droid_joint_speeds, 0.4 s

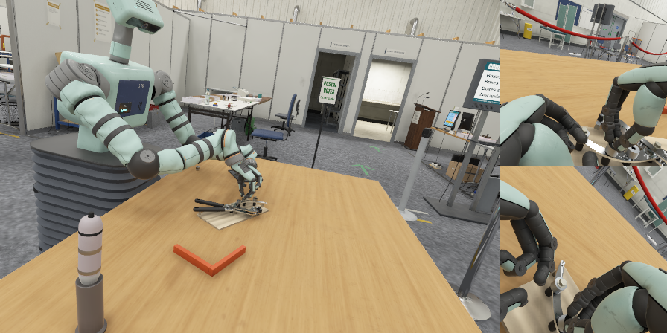R joints 59 17 -45 85 48 -113 106, 579 -35 51, 0 1 -100, 97 -26 0, 3, tips 14 32 104, 20 46 104, 5 48 105. L joints 38 12 -9 76 87 -67 30, 574 17 55, -22 -84 -50, -97 26 0, 5, tips 15 -27 90, 15 -52 92, 5 -36 62. Torso joints 205. Base. Camera 739 -945 449, -16 94 -30, 97 21 14

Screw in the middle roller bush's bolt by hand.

[0.00, 0.00, 0.00, 0.01, 0.00, 0.00, 0.00, 0.90, 0.002, -0.011, 0.002, 0.001, 0.007, -0.002, -0.002, 0.011, 0.001, 0.00, 0.00, 0.00, 0.00, 0.00, 0.00, 0.00, 0.95, 0.000, 0.000, 0.000, 0.000, 0.000, 0.000, 0.000, 0.000, 0.000, 0.000, 0.000, 0.000, 0.000]
